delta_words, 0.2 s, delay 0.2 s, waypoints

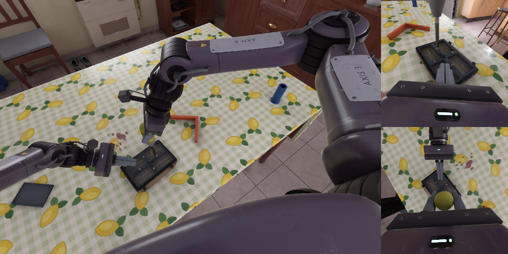R -143 494 316, -41 91 -7, -18 0 98, 37. L -218 644 284, 88 46 8, 9 1 -100, 1. Base. Head -20 55. Camera 683, 0 82 57, 100 0 0

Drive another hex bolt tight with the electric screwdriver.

R up 1 tipaway 0 close 37 L left 1 down 3 near 1 tipleft 1 open 5 B500500500
